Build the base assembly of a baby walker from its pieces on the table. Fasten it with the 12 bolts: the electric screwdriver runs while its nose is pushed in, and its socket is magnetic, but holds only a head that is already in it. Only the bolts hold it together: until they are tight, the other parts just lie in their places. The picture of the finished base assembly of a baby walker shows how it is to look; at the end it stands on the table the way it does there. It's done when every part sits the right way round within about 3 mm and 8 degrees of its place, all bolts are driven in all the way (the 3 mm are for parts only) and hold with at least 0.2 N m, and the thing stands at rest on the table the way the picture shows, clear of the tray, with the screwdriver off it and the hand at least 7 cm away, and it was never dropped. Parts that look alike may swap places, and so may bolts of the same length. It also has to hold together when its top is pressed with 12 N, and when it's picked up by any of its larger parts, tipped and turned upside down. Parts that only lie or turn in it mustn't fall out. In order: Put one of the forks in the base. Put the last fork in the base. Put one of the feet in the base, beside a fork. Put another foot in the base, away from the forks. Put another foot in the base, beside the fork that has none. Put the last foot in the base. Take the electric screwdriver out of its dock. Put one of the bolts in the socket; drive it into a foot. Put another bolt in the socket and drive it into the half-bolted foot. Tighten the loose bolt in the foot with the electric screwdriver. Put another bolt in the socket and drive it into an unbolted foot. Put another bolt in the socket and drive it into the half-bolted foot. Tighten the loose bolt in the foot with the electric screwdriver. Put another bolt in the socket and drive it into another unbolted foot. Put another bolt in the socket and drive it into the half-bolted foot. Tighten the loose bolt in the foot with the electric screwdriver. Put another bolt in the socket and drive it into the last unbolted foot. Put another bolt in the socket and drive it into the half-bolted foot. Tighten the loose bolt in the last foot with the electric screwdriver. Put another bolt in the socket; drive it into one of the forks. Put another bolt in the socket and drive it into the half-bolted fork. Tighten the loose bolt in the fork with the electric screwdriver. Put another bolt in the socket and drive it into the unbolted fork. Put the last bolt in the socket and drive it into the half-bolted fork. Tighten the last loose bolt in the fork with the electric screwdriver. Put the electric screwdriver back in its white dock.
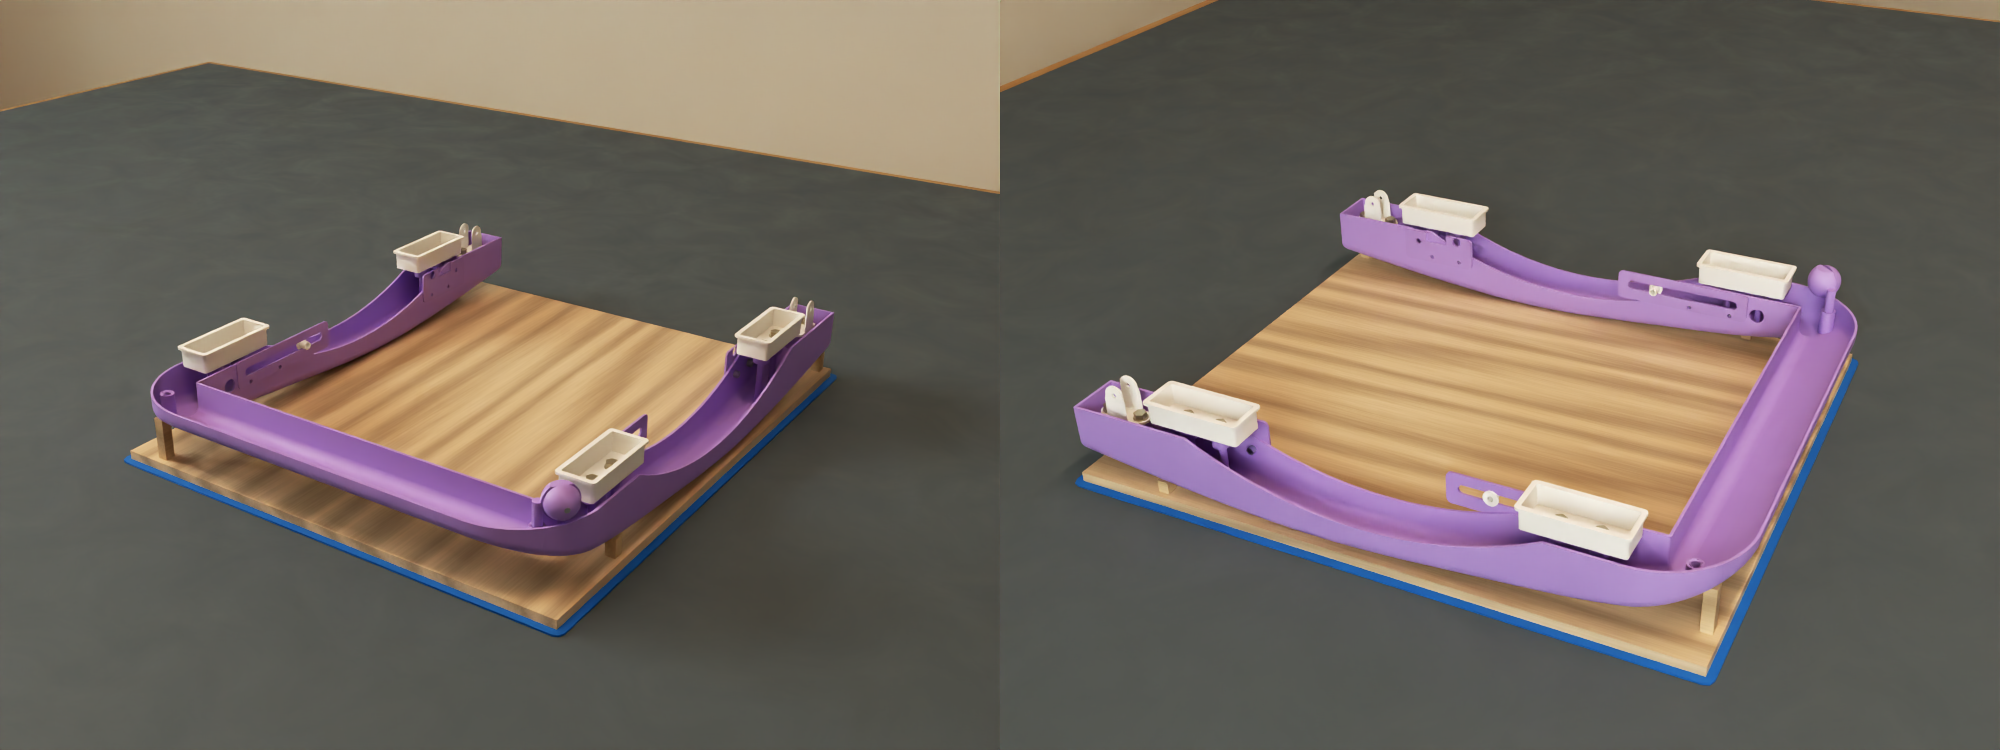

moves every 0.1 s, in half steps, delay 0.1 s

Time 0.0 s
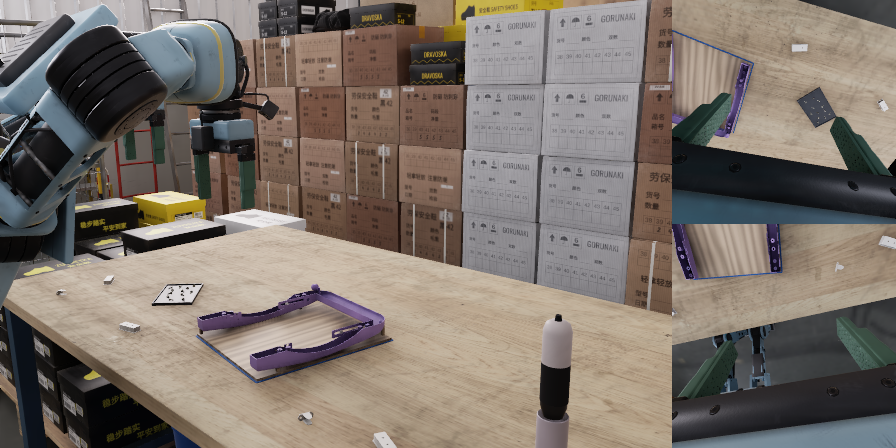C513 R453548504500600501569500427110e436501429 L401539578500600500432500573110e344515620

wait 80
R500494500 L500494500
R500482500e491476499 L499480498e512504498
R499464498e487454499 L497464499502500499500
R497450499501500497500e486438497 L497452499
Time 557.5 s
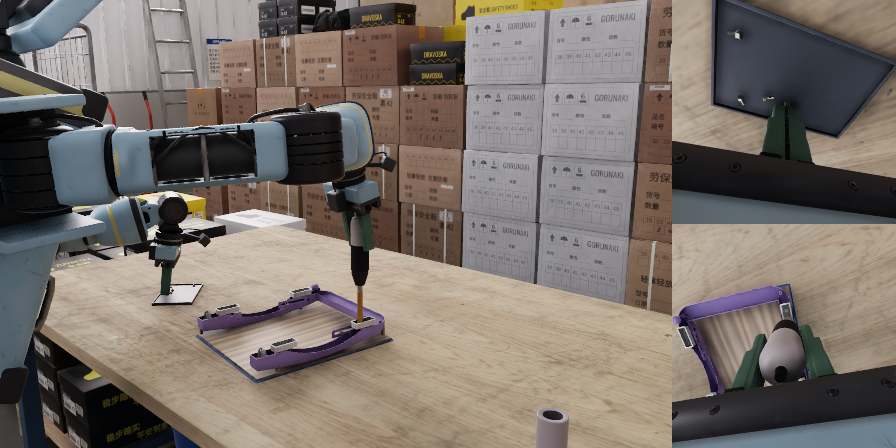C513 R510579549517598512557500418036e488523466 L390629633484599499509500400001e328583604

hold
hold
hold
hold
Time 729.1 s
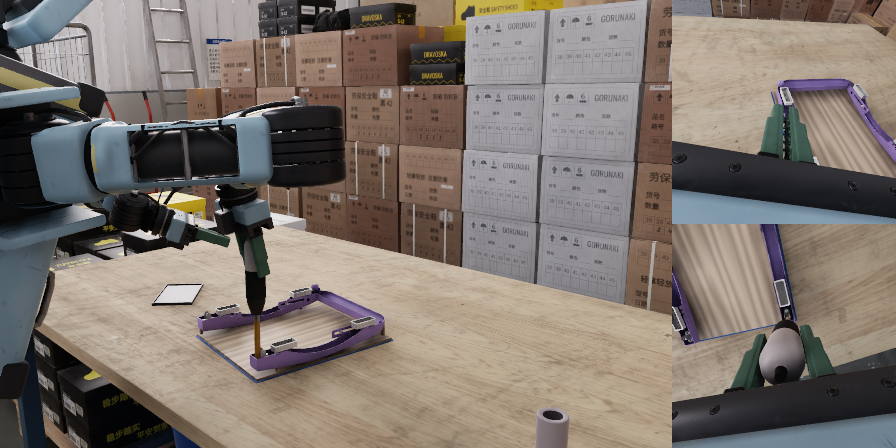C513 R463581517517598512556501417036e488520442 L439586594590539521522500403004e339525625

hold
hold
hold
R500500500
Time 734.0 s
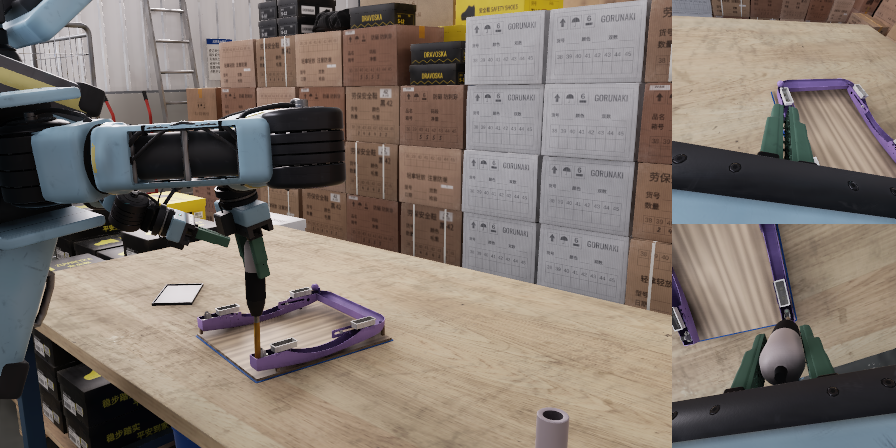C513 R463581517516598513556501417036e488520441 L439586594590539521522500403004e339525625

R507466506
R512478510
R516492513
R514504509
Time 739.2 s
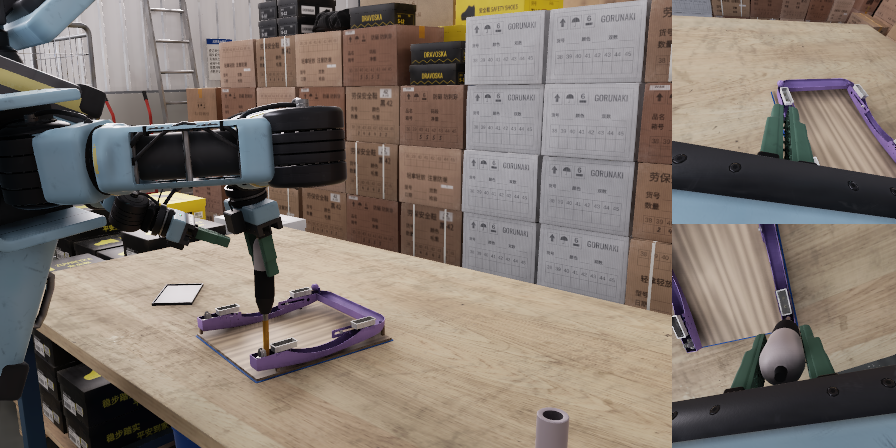C513 R467581520517598512556500417036e489520443 L439586594590539521522500403004e339525625

hold
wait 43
R500498500
R500490500
R500480500
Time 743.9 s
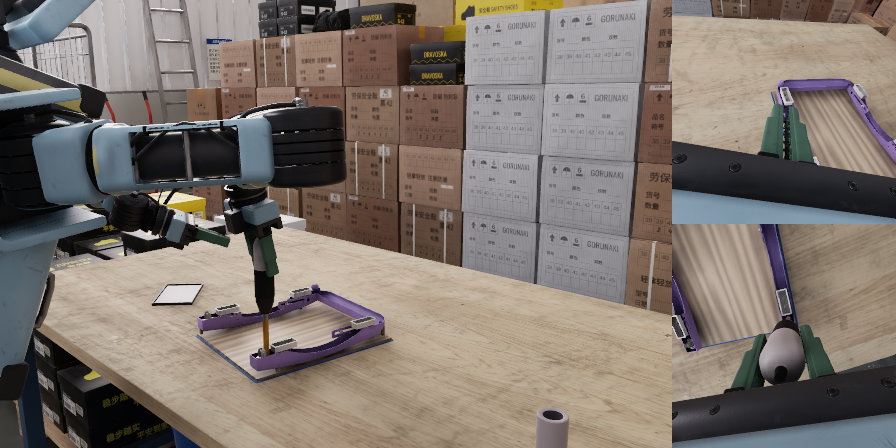C513 R467581520517598512556501417036e488520443 L439587594590539521522500403004e339525625

R502458499e499476496
R510446492
R535456469
R564474448
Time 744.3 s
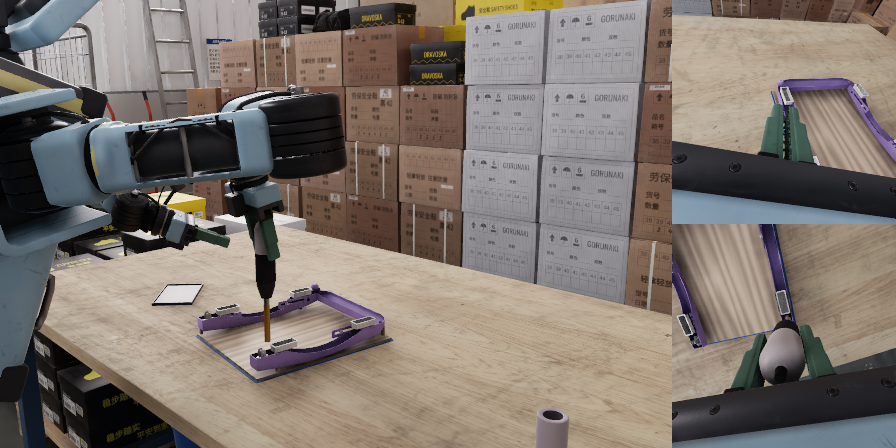C513 R470572517517598512557501418036e488516438 L439586594590539521522500403004e339526625

R577486434e476506411
R577486432
R575486433
R573492433
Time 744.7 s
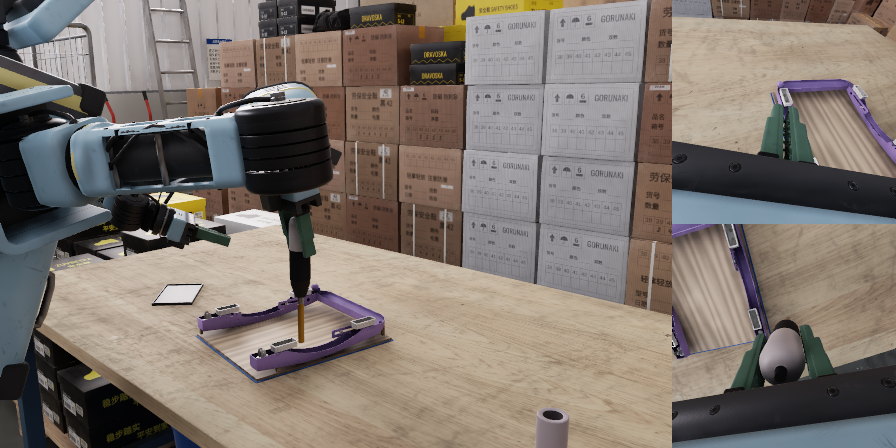C513 R487569503517598512557501418036e482518419 L439587593590539521522500403004e339525625

R576488435
R577488434
R577486432
R576484430
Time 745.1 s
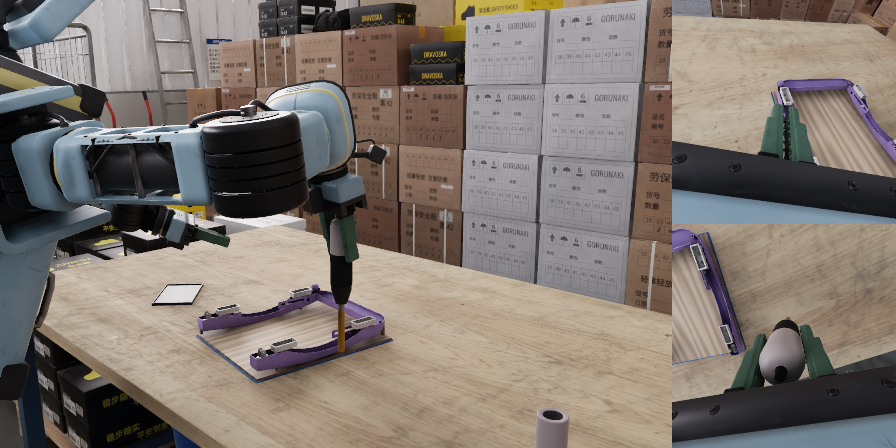C513 R504567488517598512557501418036e476521407 L439586594590539521522500403004e339525625

R577484432
R577484434
R576486435
R573486433
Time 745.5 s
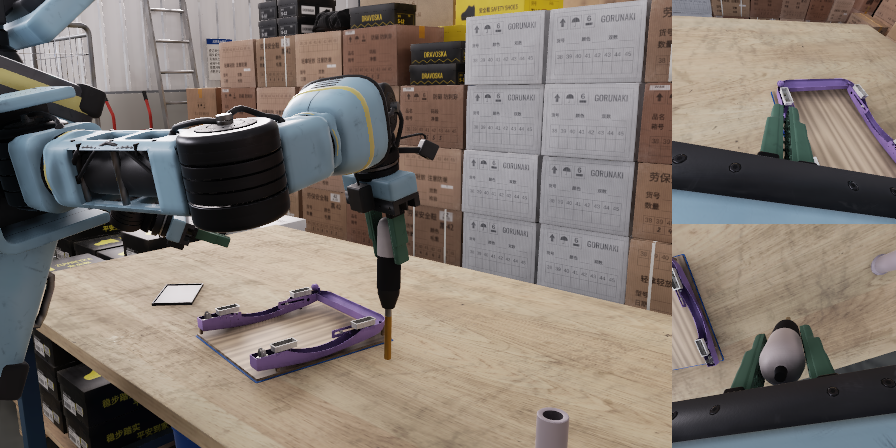C513 R522564474517598512557501418036e473522402 L439586594590539521522500403004e339525625

R573484433
R576484435
R577484434
R577486434e509488514
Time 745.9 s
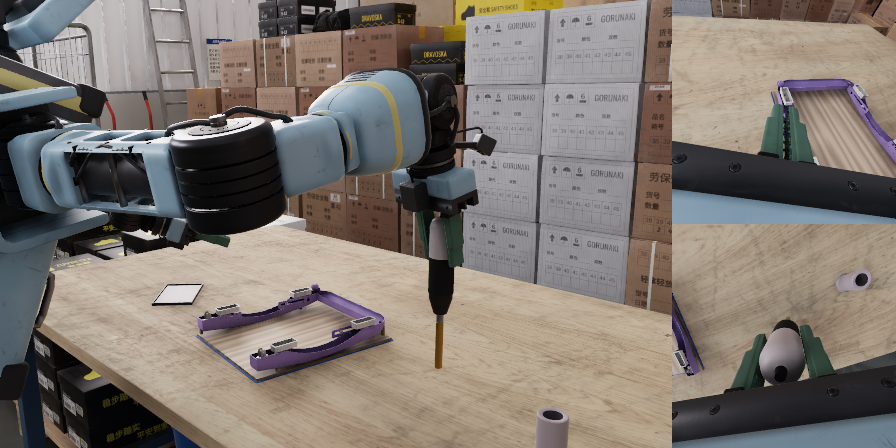C513 R538561459517598512557501418036e473522402 L439586594590539521522500403004e339525625

R579486433
R580486435
R578492436
R574490437e528484545
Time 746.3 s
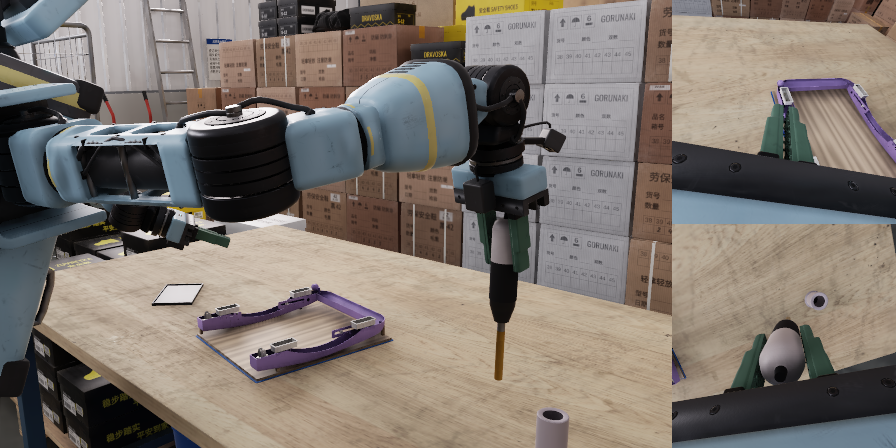C513 R556559445517598513557501418036e477520408 L439587593590539521522500403004e339525624

R559500447
R545508461
R524524480
R509538495
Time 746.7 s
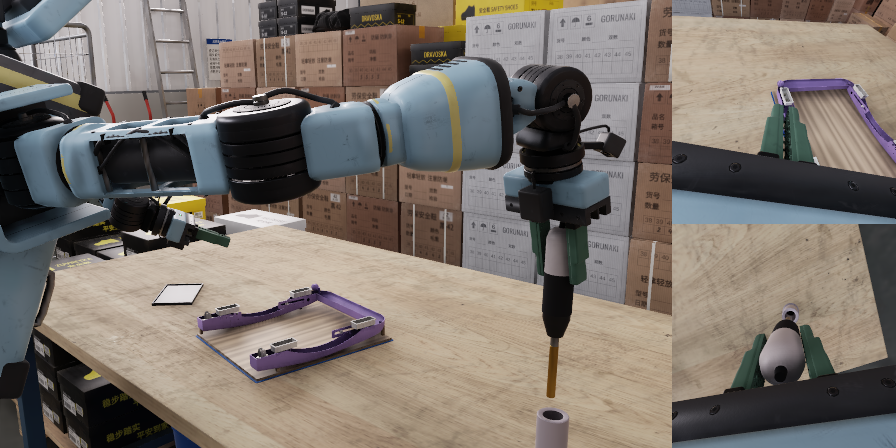C513 R566562436517598512556501417036e481518416 L439586594590539521522500403004e339525624

R501550502
R500558504
R497562503
R498562501
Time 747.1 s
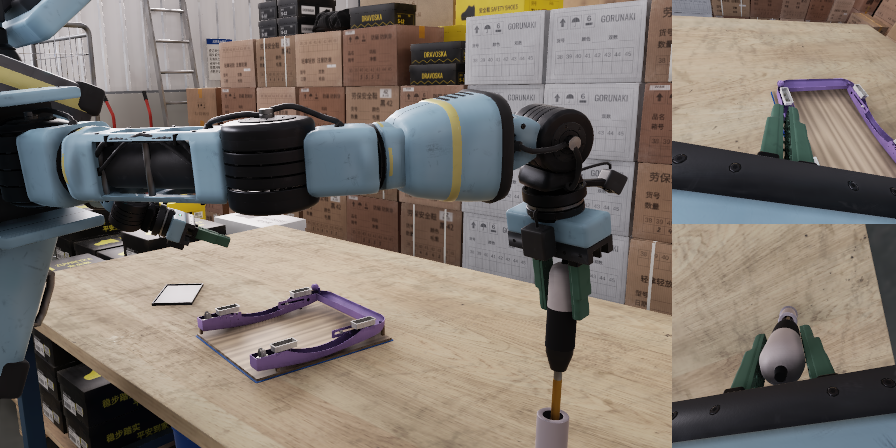C513 R566575436518598512556500417036e481523415 L439586594590539521522500403004e339525624

R498558501
R498550501
R498534501
R498520501
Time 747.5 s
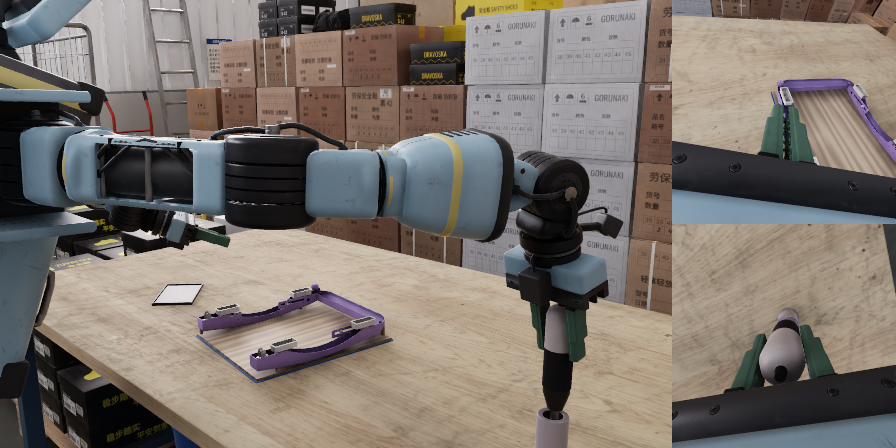C513 R566586436517598512556500417036e481526415 L439586594590539521522500403004e339525624

R498512501
R498510501
R500508500
R503504501
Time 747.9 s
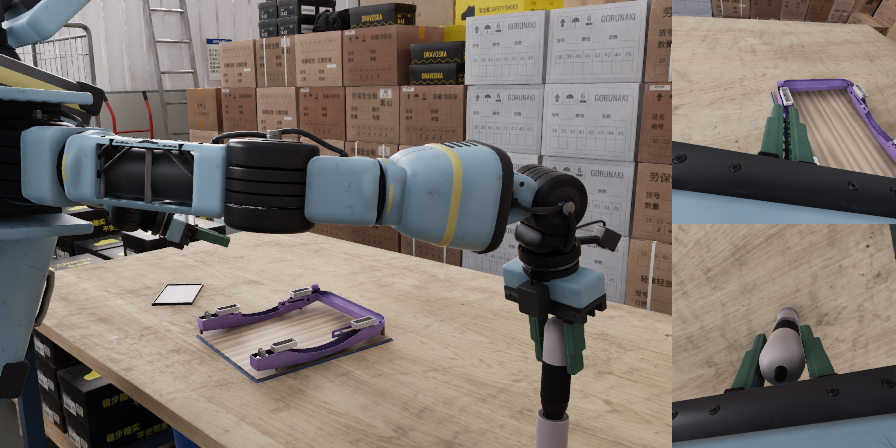C513 R566589436517598512556500417036e481527416 L439586593590539521522500403004e339525624

hold
R503500501
hold
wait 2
R503502501501500497519
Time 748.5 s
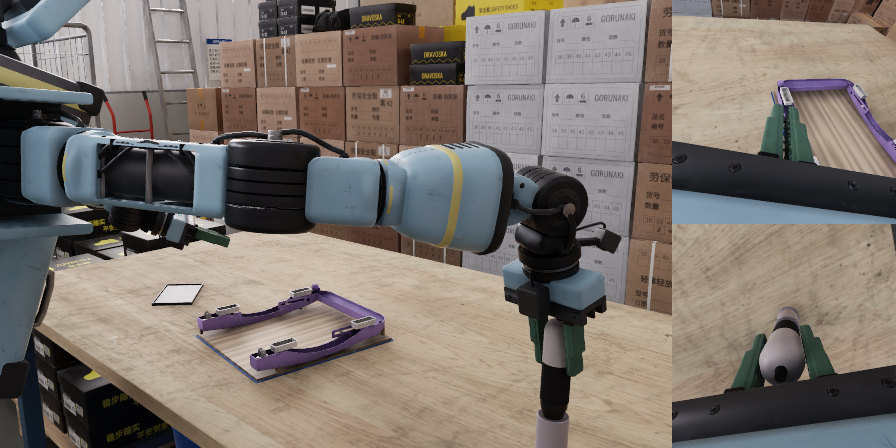C513 R566589436517598512556500417036e481527416 L439586593590539521522500403004e339525624

hold
hold
hold
R499496498
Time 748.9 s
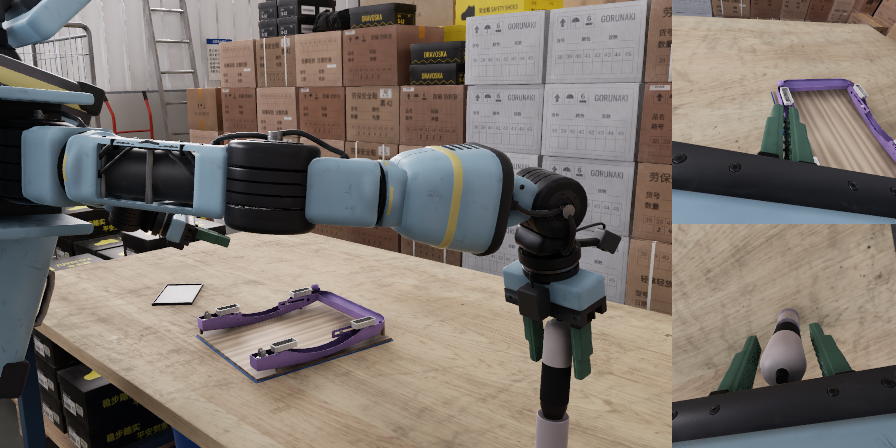C513 R566589436518598512556500417055e481527415 L439586594590539521522500403004e339525624

R497480497
R494462496
R494452496
R497444497
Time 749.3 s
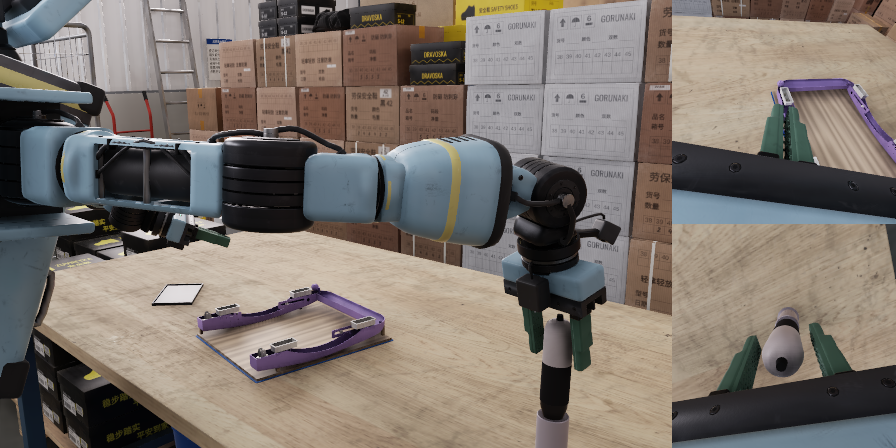C513 R565584435518598512556500417055e480525413 L439586594590539521522500403004e339525624

R497434499
R497428499
R497440499
R498458501
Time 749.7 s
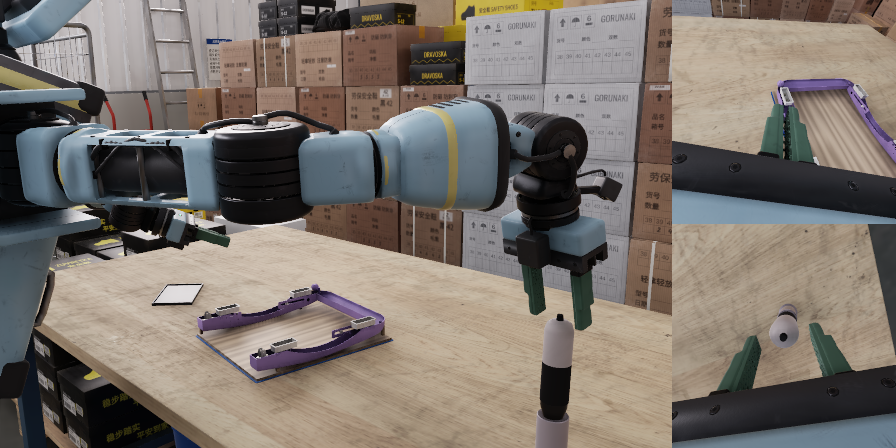C513 R565569435518598512556500417055e479522413 L439586594590539521522500403004e339525624

R501480502
hold
hold
hold
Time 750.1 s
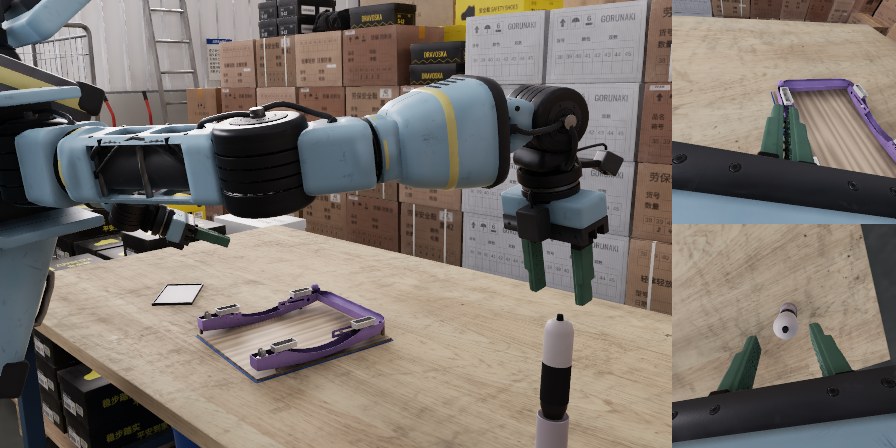C513 R564566435518598512556500417055e480521413 L439586594590539521522500403004e339525624

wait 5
R500498500
hold
hold
hold
hold
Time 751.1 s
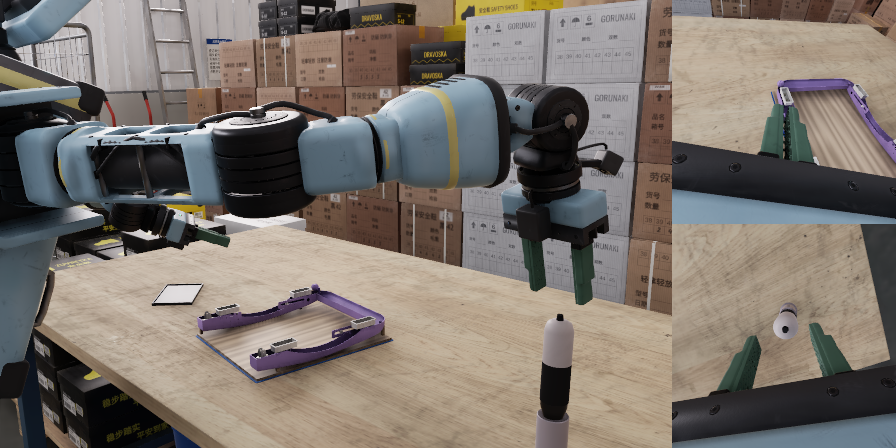C513 R564565435518598512556500417055e480521413 L439586594590539521522500403004e339525624

hold
hold
hold
hold
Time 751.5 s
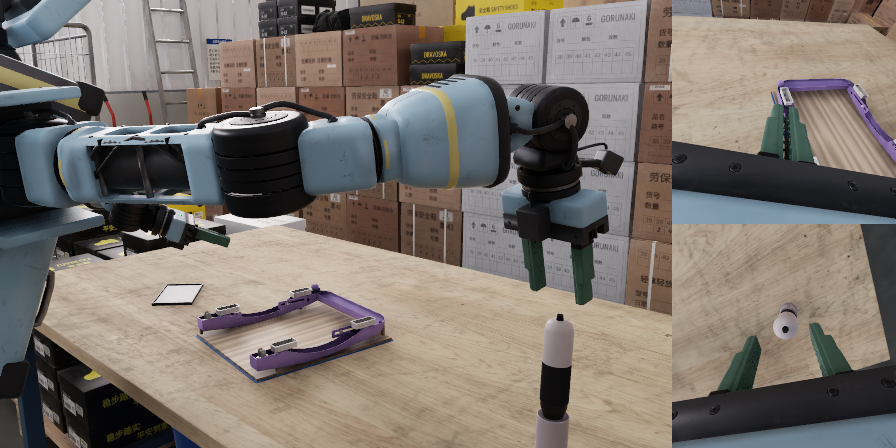C513 R564565435518598512556500417055e480521413 L439586594590539521522500403004e339525624

hold
hold
hold
hold
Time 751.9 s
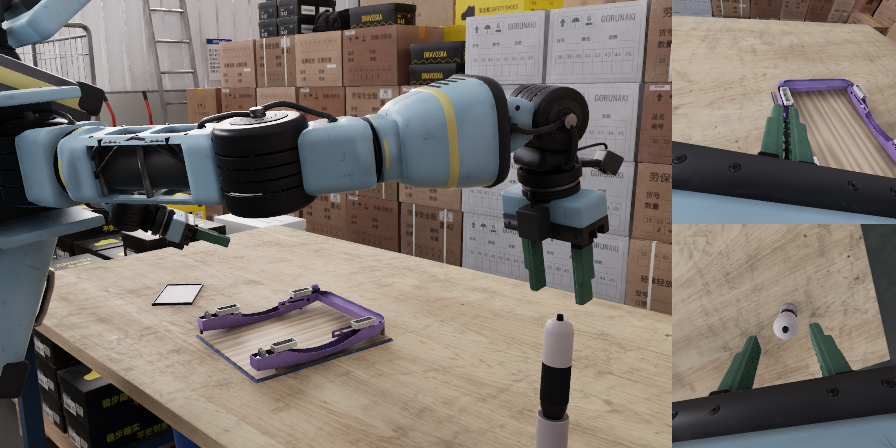C513 R564565435518598512556500417055e480521413 L439586594590539521522500403004e339525624

done
